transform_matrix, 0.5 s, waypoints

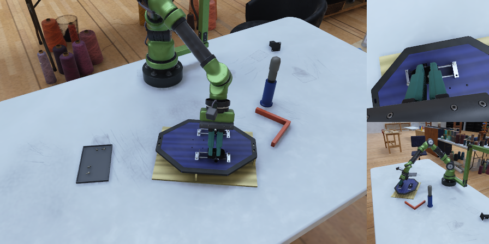R 524 -92 82, 38 -27 -89, -58 -82 0, 11. Camera 1015 -469 768, -64 36 -68, 49 87 -1
matrix: 0.723 -0.577 0.380 0.524 -0.512 -0.817 -0.267 -0.092 0.465 -0.002 -0.885 0.082; gripper: 0.011

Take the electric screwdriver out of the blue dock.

matrix: 0.723 -0.577 0.381 0.524 -0.512 -0.817 -0.267 -0.092 0.465 -0.002 -0.885 0.116; gripper: 0.050
